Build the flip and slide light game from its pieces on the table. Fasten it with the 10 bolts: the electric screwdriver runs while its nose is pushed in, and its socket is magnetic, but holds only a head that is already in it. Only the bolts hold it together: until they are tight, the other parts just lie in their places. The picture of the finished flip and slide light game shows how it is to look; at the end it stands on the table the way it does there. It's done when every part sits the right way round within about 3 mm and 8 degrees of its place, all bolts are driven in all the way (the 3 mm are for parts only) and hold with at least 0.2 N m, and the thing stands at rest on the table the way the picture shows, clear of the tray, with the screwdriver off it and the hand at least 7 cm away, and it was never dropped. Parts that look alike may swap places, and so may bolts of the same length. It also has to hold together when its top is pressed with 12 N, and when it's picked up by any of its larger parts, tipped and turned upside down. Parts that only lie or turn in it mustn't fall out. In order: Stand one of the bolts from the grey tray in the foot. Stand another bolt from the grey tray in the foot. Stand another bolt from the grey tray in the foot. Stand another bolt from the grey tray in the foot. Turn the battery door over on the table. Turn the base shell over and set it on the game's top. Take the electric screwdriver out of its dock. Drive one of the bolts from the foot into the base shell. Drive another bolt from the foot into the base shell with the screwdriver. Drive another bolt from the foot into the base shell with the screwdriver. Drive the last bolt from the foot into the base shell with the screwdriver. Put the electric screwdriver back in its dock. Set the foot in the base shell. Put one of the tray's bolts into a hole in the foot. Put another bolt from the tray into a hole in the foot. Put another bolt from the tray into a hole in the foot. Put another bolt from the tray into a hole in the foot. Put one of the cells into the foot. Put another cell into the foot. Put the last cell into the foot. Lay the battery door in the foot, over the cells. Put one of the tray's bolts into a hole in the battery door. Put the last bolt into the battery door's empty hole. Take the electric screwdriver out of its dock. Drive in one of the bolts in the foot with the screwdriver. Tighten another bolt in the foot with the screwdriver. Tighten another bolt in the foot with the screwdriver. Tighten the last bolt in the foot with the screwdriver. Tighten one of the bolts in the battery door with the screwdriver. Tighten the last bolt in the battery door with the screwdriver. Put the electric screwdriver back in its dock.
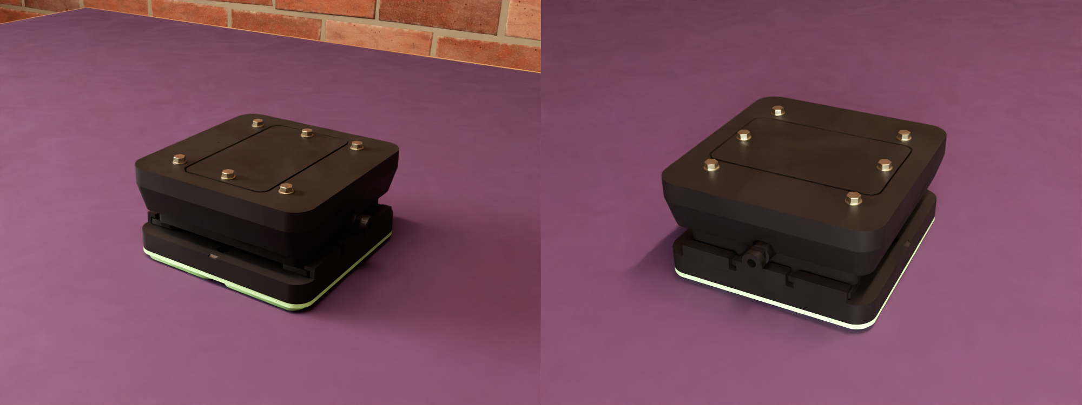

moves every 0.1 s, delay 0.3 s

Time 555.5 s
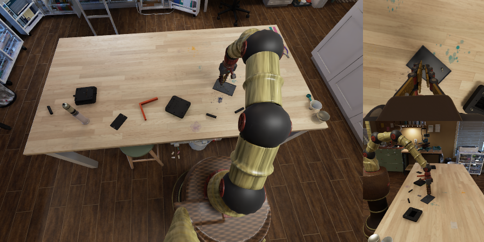C565 R564721427502599510594495534008e555582343

R443497486500478501500
R443498485499478501500
R444498486499477501500
R445499486499477501500
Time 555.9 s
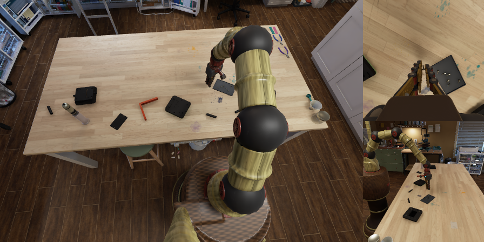C565 R539720420498600510576495565008e542576339

R446499486499478501500
R446498487499478501500
R446498487499478502500
R445497487499478502500
